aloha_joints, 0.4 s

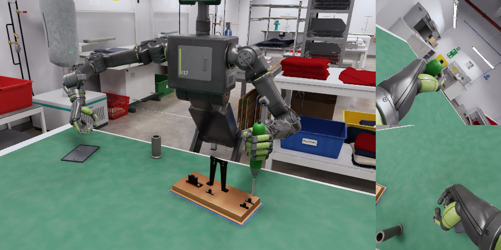R joints 58 67 -66 98 96 -55 49, 478 -243 126, -27 66 -70, 91 -7 -42, 3, tips 18 34 106, 18 60 108, 6 44 74, -10 40 66, -21 39 60. L joints 2 37 2 107 -22 -17 144, 569 366 242, 85 -52 6, -51 -85 -12, 0, tips 35 -63 103, 20 -36 70, 5 -34 70, -9 -31 65, -22 -29 63. Torso joints 390. Base. Camera 1270 567 562, -83 -42 -36, -46 89 1
[0.026, 0.652, 0.031, 1.869, -0.378, -0.295, 2.511, 0.00, 0.035, -0.063, 0.103, 0.020, -0.036, 0.070, 0.005, -0.034, 0.070, -0.009, -0.031, 0.065, -0.022, -0.029, 0.063, 1.018, 1.161, -1.146, 1.719, 1.667, -0.967, 0.850, 0.03, 0.018, 0.034, 0.106, 0.018, 0.060, 0.108, 0.006, 0.044, 0.074, -0.010, 0.040, 0.066, -0.021, 0.039, 0.060, 0.390, 0.000, 0.000, 0.000]

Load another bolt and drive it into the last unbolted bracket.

[0.028, 0.668, 0.025, 1.876, -0.368, -0.311, 2.511, 0.00, 0.034, -0.066, 0.101, 0.020, -0.044, 0.055, 0.005, -0.046, 0.059, -0.010, -0.044, 0.054, -0.021, -0.039, 0.048, 1.104, 1.209, -1.257, 1.794, 1.395, -1.057, 1.184, 0.03, 0.018, 0.034, 0.106, 0.018, 0.060, 0.108, 0.006, 0.044, 0.074, -0.010, 0.040, 0.066, -0.021, 0.039, 0.060, 0.388, 0.000, 0.000, 0.000]
